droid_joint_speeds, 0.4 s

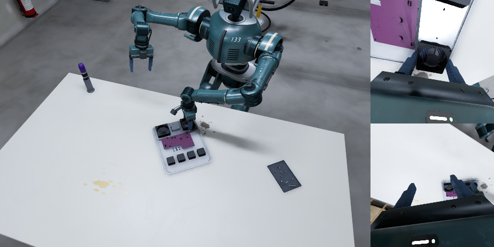R joints 96 67 -76 116 -90 98 -8, 435 -299 268, 24 0 -97, -81 56 -20, 84. L joints 89 12 -108 89 -91 72 42, 435 -2 43, 0 0 -100, -60 -80 0, 67. Torso joints 346. Base. Camera 1160 492 1136, -51 -36 -78, -58 82 0

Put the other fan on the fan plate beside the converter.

[0.00, 0.00, 0.00, 0.00, 0.00, 0.00, 0.00, 0.23, -0.03, -0.01, -0.03, -0.01, -0.05, -0.03, 0.02, 0.50, 0.000, 0.000, 0.000, 0.000]
